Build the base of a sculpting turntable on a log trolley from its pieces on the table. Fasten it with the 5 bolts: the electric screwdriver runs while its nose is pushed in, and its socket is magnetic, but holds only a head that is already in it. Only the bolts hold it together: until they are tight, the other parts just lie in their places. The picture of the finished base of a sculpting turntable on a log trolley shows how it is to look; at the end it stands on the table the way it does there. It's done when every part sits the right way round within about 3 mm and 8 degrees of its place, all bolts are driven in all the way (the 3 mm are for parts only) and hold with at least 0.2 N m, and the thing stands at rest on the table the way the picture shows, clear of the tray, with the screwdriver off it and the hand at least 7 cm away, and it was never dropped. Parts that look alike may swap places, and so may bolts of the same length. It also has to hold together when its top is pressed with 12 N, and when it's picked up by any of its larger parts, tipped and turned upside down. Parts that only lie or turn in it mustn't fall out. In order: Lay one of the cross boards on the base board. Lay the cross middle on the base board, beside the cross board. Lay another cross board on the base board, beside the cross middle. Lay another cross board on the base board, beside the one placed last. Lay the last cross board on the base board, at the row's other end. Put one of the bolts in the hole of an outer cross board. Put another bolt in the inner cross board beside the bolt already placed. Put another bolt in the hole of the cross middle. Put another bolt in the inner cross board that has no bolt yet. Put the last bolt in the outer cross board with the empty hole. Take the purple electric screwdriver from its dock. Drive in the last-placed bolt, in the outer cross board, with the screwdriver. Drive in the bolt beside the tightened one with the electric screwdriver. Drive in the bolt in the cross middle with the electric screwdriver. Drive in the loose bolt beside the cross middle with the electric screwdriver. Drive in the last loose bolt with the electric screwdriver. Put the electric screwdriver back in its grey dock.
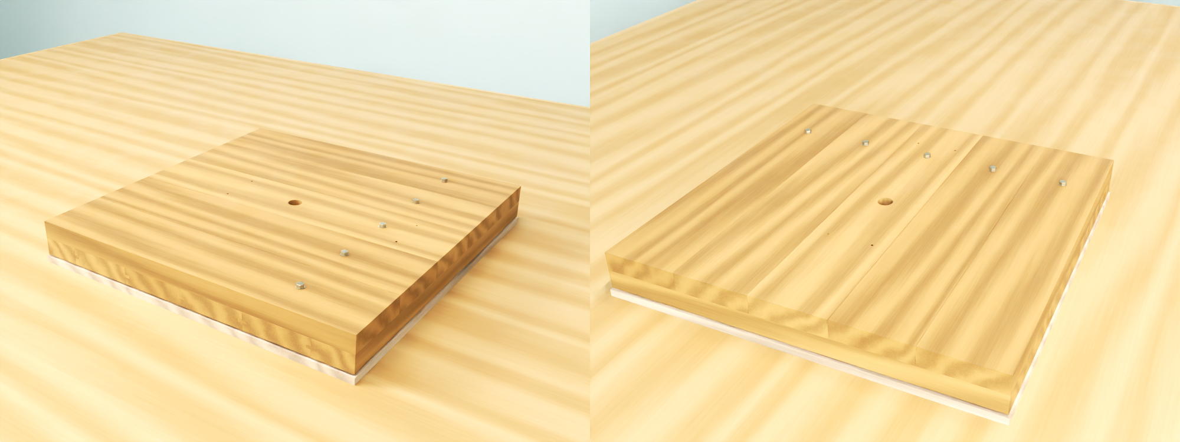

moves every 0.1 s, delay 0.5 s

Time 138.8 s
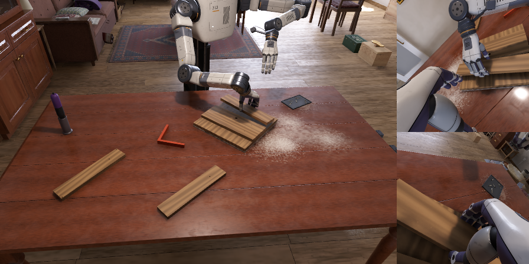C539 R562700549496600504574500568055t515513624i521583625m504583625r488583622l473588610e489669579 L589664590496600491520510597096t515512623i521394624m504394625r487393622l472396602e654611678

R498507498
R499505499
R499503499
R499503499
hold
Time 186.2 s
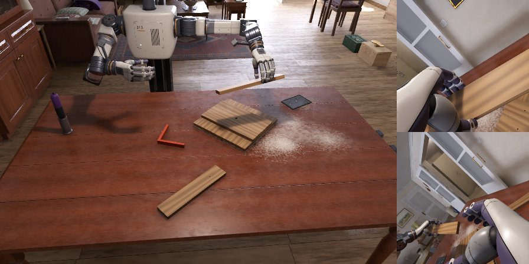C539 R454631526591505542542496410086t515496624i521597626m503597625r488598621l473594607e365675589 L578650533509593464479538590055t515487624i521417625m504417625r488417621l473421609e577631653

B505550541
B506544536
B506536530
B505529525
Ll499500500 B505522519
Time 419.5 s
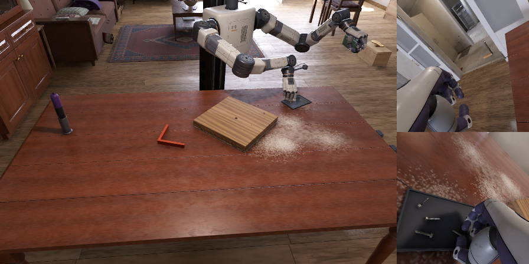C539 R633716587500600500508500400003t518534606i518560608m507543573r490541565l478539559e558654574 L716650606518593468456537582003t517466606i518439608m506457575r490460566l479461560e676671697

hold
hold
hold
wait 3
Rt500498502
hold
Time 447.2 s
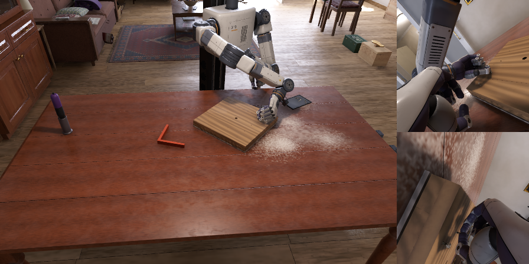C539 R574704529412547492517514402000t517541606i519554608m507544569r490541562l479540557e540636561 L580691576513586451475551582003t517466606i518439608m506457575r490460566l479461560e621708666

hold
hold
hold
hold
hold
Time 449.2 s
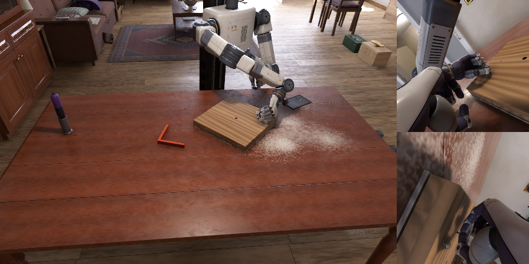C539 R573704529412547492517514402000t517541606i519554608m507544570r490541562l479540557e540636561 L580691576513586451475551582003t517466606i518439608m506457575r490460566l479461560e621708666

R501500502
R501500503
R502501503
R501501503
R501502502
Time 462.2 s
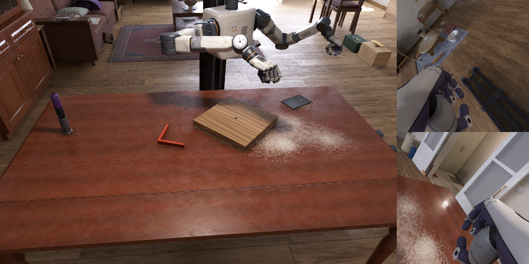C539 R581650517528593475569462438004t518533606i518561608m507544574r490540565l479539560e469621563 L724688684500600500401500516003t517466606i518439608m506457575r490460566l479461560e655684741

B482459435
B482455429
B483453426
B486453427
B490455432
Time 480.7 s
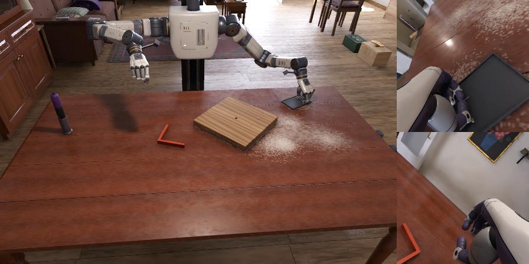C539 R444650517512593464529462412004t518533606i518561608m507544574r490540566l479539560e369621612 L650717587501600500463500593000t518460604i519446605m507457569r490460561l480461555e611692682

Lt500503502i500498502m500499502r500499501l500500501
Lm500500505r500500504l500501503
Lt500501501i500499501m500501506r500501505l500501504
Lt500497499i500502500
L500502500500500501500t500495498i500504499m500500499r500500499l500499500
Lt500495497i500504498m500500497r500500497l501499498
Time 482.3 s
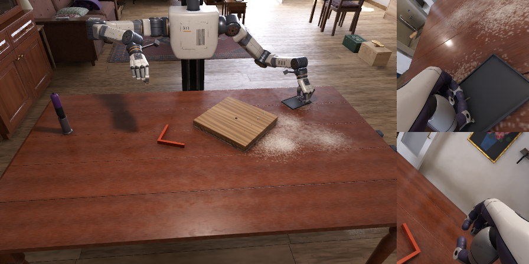C539 R444650517512593464529462412004t518533606i518561608m507544574r490540566l479539560e369621612 L650717587500600500463500593000t518459605i519446607m507456566r490458559l479459553e611692682

Lm500500502
Lr500501502l501501501
Lm500500502l501501501
hold
hold
hold
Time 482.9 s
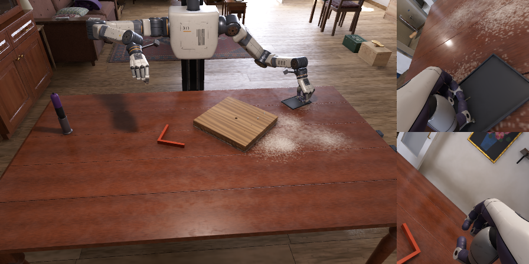C539 R444650517512593464529462412004t518533606i518561608m507544574r490540566l479539560e369621612 L650717587500600500463500593000t518459605i519446607m507456564r490458558l478459552e611692682

L500500500
L500499500m500500499r500499499
L501496500t500499500i500502499
L501493500
L501492499i500501499m500500501r500501501
L500494499t499500500l500500501
L500496499m500500502r500501502
L500498500i500502499l500500501
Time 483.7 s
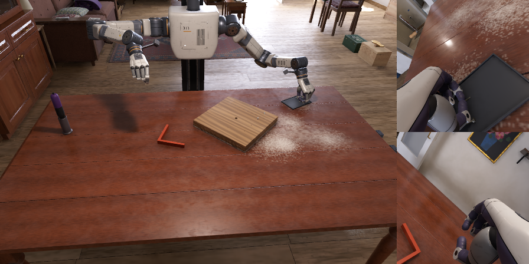C539 R444650517512593464529462412004t518533606i518561608m507544574r490540566l479539560e369621612 L650717587500600500463500593000t518459606i519446607m507456566r490458559l479460554e611692682

Lt500499500m499500502
Ll500500501
Lr499500501
Lm500500501
Lr500500501
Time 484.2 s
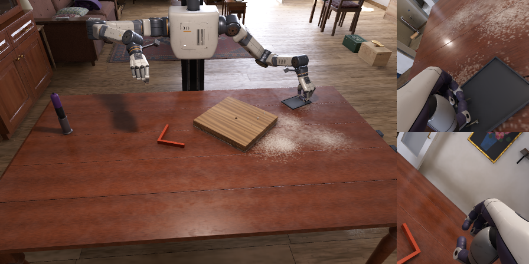C539 R444650517512593464529462412004t518533606i518561608m507544574r490540566l479539560e369621612 L651714587500600500463500593000t517460606i519446607m507456567r490459560l479460554e612691681

Ll501501501
hold
Lt501499499m500500501
hold
hold
Li500501500
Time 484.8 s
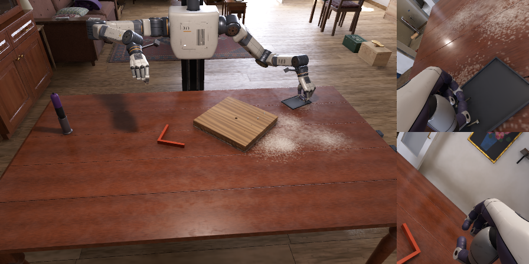C539 R444650517512593464529462412004t518533606i518561608m507544574r490540566l479539560e369621612 L651714587500600500463500593000t517460606i519447607m506456569r490459562l479460556e612691681

hold
hold
hold
Li500501499
hold
hold
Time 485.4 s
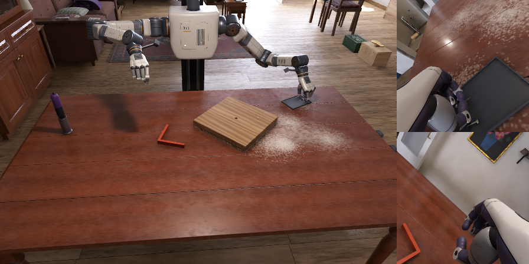C539 R444650517512593464529462412004t518533606i518561608m507544574r490540566l479539560e369621612 L651714587500600500463500593000t518460606i519447607m506456570r490459562l479461556e612691681

hold
hold
hold
hold
hold
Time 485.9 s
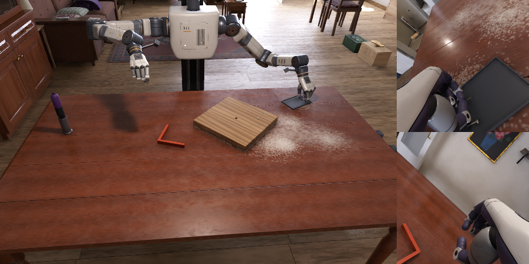C539 R444650517512593464529462412004t518533606i518561608m507544574r490540566l479539560e369621612 L651714587500600500463500593000t518460606i519446607m506456570r490459562l479461556e612691681

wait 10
R502502500500499500500 L500499500t499499500
R507505500499497499500 L500496500500501500500
R516511499499493498500 L498491499499502499500
R529517497498488497500 L494486495498505497500
R538522495497485497500 L489483492497509496500
R542527495497483496500 L483483488495513494500
R543529496497482496500e516509480 L479484485493516493500
R543529496497481496500 L477486484492517492500
R542528496497481496500 L478487485493517493500
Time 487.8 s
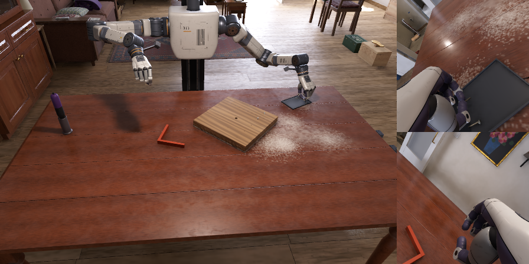C539 R448653517516592464534461415004t518533606i518561608m507544574r490540566l479539560e370622611 L650712587501600499464501593000t517460606i519446607m506456570r490459562l479461556e612690681

R542528496497482495500 L478489485493516493500
R540528495496483495500e523523478 L479489484493516493500
R538527494496484496500e523545481 L480491485493515493500
R537526494497484496500 L480491485494515493500
R539527494497483496500 L479493485493515493500t501499500
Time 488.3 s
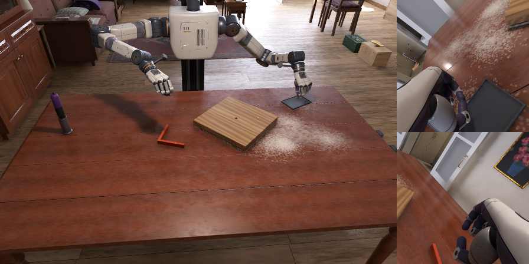C539 R469666515532589467555454430004t518533606i518561608m507544574r490540566l479539560e377626602 L641704580511599488488513598000t517460606i519446607m506456570r490459562l479461556e613690682

R542527494496482496500 L478493484493516493500
R545528495496481496500 L477494484493517493500
R547527495496481496500 L478493483493517493500
R546526496496482496500 L479494482492517493500
R545525496497483496500e561522489 L479495482492517492500
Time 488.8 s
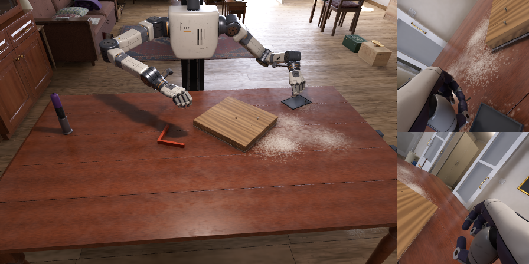C539 R489679512546585474569447450004t518533606i518561608m507544574r490540566l479539560e388641592 L631699572518595474516523596000t517460606i519446607m506456570r490459562l479461556e613690681

R535521497497487496500 L479495482492517492500
R524515497498490498500 L479495483493517492500
R511508499498495499500 L478493482493517492500
R504503499 L477494483493517493500
L476495482492518493500
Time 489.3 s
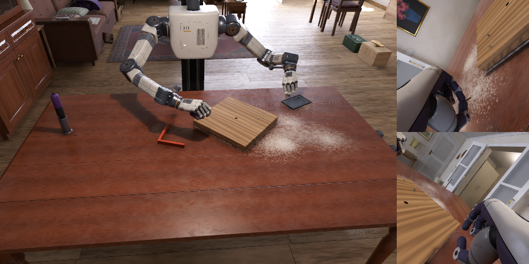C539 R511692510558580485577440476004t518533606i518561608m507544574r490540566l479539560e413666586 L621695563519588457545531584000t518460607i519446607m506456570r490459562l479461556e614689679

L477496481492518493500
L477497481492517492500
L477497482493517492500
L477498482493518492500
L477499481492518492500
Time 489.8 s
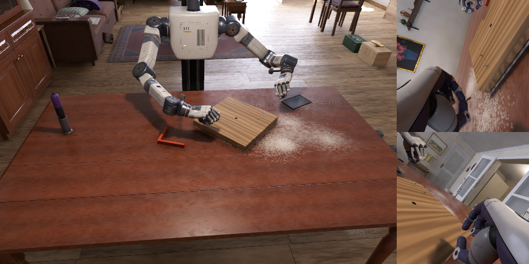C539 R520697509562578490577437487004t518533606i518561608m507544574r490540566l479539560e429669583 L609692554516580442571532563000t518460607i519446607m506456570r490459562l479461556e616688672

L477500480492518492500
L476501480493517492500
L477500481493517492500
L478500482493517492500
L478501482493518492500t500499499
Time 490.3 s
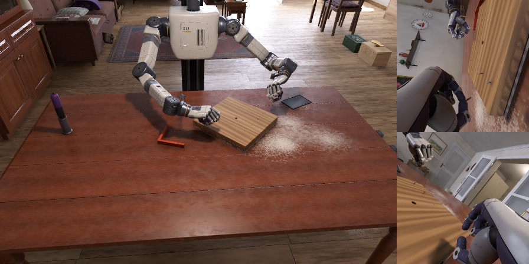C539 R520697509562578490577438486004t518533606i518561608m507544574r490540566l479539560e429669583 L598691545507570429590527535000t518460607i519446607m506456570r490459562l479461556e617688663

L478502481493517492500
L477503480493517493500
L478503480493517492500
L478503480492517492500
L478504480492517492500
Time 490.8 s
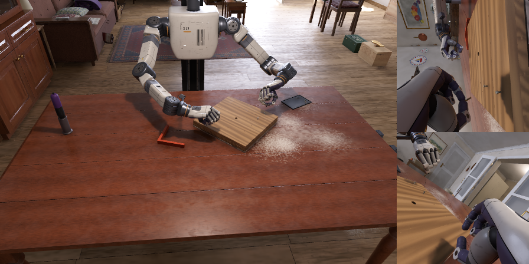C539 R520697509562578490577438486004t518533606i518561608m507544574r490540566l479539560e429669583 L586691535493560421599516504000t518459607i519446607m506456570r490459562l479461556e614689649

L478506481493518492500
L479508482493518492500
L481510483494516492500
L484513485494513493500
L490512489496509496500
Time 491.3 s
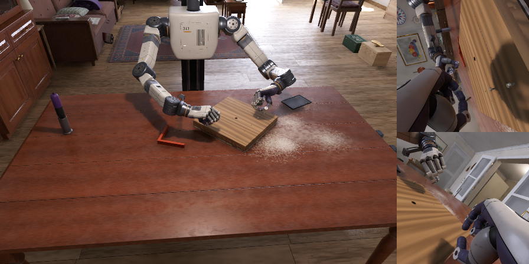C539 R520697509562578490577438486004t518533606i518561608m507544574r490540566l479539560e429669583 L574692525477552418597501474000t518460606i519446607m506456570r490459562l479461556e608688634

L495510494498505498500
L498506498
hold
L500501500
hold
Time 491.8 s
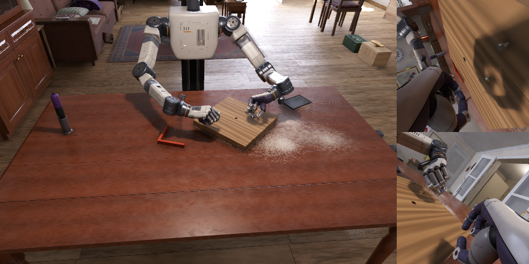C539 R520697509562578490577438486004t518533606i518561608m507544574r490540566l479539560e429669583 L564696517461547420585486450000t518460606i519446607m506456570r490459562l479461556e601685620

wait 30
Lt499499500
hold
hold
hold
hold
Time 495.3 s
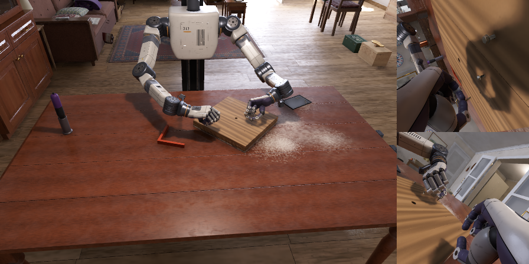C539 R520697509562578490577438486004t518533606i518561608m507544574r490540566l479539560e429669583 L563699516460547421584484448000t518460606i519446607m506456570r490459562l479461556e599685618

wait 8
Lt501499499
hold
hold
hold
hold
hold
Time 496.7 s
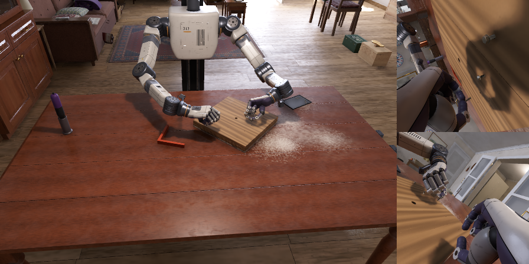C539 R520697509562578490577438486004t518533606i518561608m507544574r490540566l479539560e429669583 L563699516460547421584484448000t517460607i519446607m506456570r490459562l479461556e599685618

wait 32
L500502500
L500505500
L500508500
L500509500
L501508500
L501506499
L500505499
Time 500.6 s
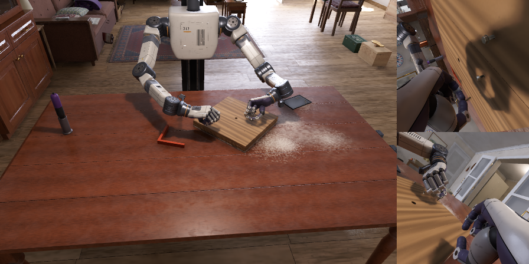C539 R520697509562578490577438486004t518533606i518561608m507544574r490540566l479539560e429669583 L563699516460546421584484448000t518460606i519446607m506456570r490459562l479461556e599685618

L499504500
hold
L500501501
L501501501
L502501501
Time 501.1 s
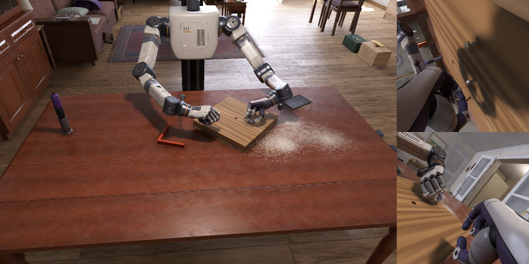C539 R520697509562578490577438486004t518533606i518561608m507544574r490540566l479539560e429669583 L564703516460546421584484448000t518460606i519446607m506456570r490459562l479461556e598686618

L501501500
hold
L499501499
L498501499
hold
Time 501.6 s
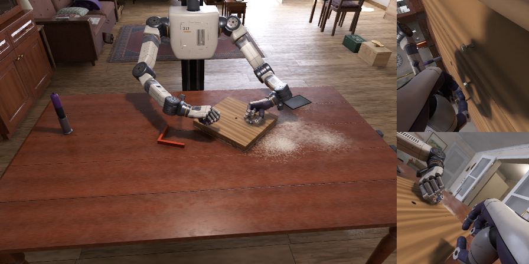C539 R520697509562578490577438486004t518533606i518561608m507544574r490540566l479539560e429669583 L564704516460546421584484448000t518460606i519446607m506456570r490459562l479461556e598686619

L500501501
hold
hold
hold
L500501501
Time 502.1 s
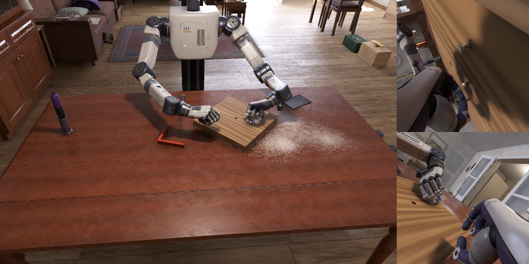C539 R520697509562578490577438486004t518533606i518561608m507544574r490540566l479539560e429669583 L563704516460547421584484448000t518460606i519446607m506456570r490459562l479461556e598686618

Li500501500
L499500502
hold
hold
hold
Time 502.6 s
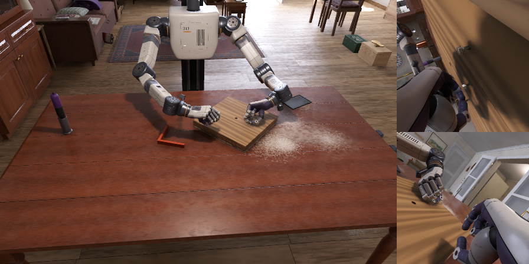C539 R520697509562578490577438486004t518533606i518561608m507544574r490540566l479539560e429669583 L564704517460547421584484448000t518460606i519446607m506456570r490459562l479461556e598687619

hold
hold
hold
hold
hold
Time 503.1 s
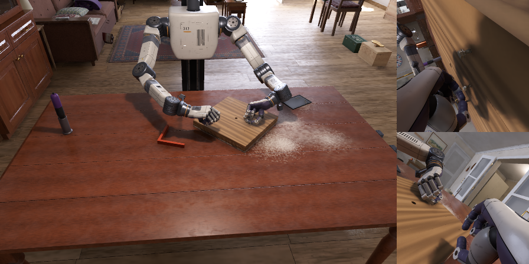C539 R520697509562578490577438486004t518533606i518561608m507544574r490540566l479539560e429669583 L563704517460547421584484448000t518460606i519446608m506456570r490459562l479461556e598687619

hold
hold
hold
hold
hold
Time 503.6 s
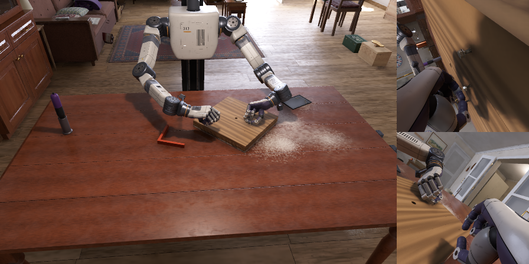C539 R520697509562578490577438486004t518533606i518561608m507544574r490540566l479539560e429669583 L563704517460547421584484448000t518460606i519446608m506456570r490459562l479461556e598687619

hold
hold
hold
hold
hold
